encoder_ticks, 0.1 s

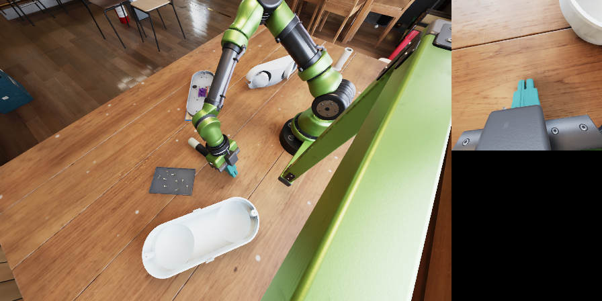R joints -2 54 66 118 -50 63 -112, 120 295 26, -43 -1 -90, -1 100 0, 2. Camera 21 451 527, 30 -36 -88, -77 -64 0
2021,2665,2802,3394,1481,2761,776,2

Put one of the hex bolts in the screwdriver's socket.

2032,2686,2804,3376,1492,2789,744,0
